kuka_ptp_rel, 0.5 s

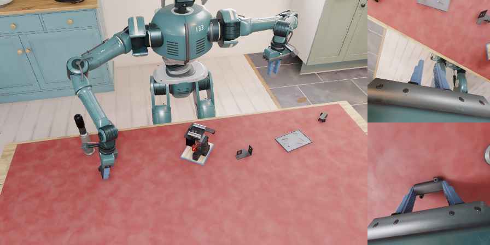R joints 85 55 -117 81 -105 64 -68, 492 -429 19, 5 -25 -97, -98 -21 0, 61. L joints 102 99 -82 135 103 -106 52, 261 381 273, 0 0 -100, 26 -96 0, 24. Torso joints 386. Base. Camera 1342 -214 1029, -73 12 -68, 17 99 -1

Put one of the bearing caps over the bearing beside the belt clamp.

R: PTP_REL {A1 7.15, A2 3.25, A3 2.19, A4 9.94, A5 0.10, A6 8.75, A7 1.46}
R: GRIP(50.7)
L: PTP_REL {A1 -0.01, A2 0.02, A3 -0.02, A4 -0.04, A5 -0.02, A6 0.02, A7 -0.06}
